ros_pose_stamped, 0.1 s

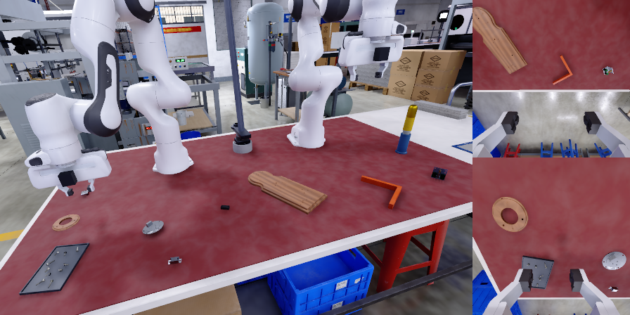R 371 -635 135, 0 1 -100, -1 100 1, 45. L 450 290 396, 0 0 -100, 0 100 0, 80. Camera 1099 -321 519, -87 22 -44, 28 96 -6
right_pose: {position: {x: 0.3707, y: -0.6348, z: 0.1348}, orientation: {x: 0.006, y: -1.000, z: -0.004, w: 0.000}}
right_gripper: {position: 0.0450}
left_pose: {position: {x: 0.4501, y: 0.2902, z: 0.3963}, orientation: {x: 0.001, y: 1.000, z: 0.001, w: 0.002}}
left_gripper: {position: 0.0800}

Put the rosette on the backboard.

right_pose: {position: {x: 0.3502, y: -0.6798, z: 0.1159}, orientation: {x: 0.006, y: -1.000, z: 0.000, w: 0.001}}
left_pose: {position: {x: 0.4501, y: 0.2903, z: 0.3964}, orientation: {x: 0.001, y: 1.000, z: 0.001, w: 0.001}}
